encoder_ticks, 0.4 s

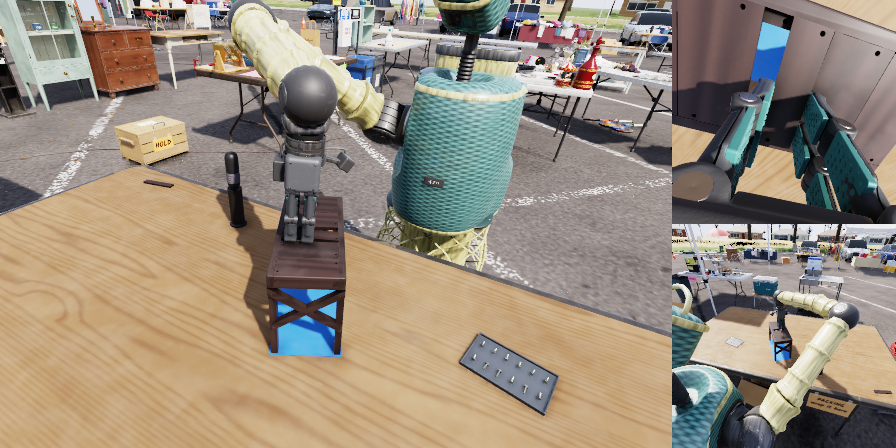R joints 131 31 57 95 -60 -81 114, 766 -131 208, 3 -5 -100, 89 45 0, 28. Torso joints 431. Base. Camera 1244 162 564, -77 -36 -53, -45 89 5
3534,2405,2698,3127,1370,1124,3345,28,431,0,0,2048

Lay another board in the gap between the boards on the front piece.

3530,2409,2700,3124,1377,1127,3340,1,431,0,0,2048
